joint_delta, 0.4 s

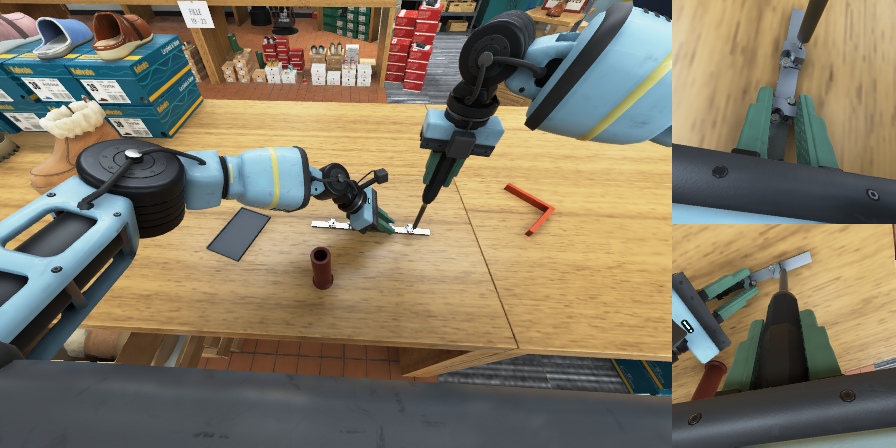R joints 128 34 -90 89 -83 95 65, 559 -179 951, -2 1 -100, -17 -99 -1, 27. L joints 114 7 -115 67 -36 31 -67, 565 -117 782, -1 -74 -67, -100 2 -1, 19. Torso joints 365. Base. Camera 203 4 1258, 60 3 -80, 5 -100 0

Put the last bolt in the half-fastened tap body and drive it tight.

R496500499503497496502473 L500500500501500499501481 B500500500
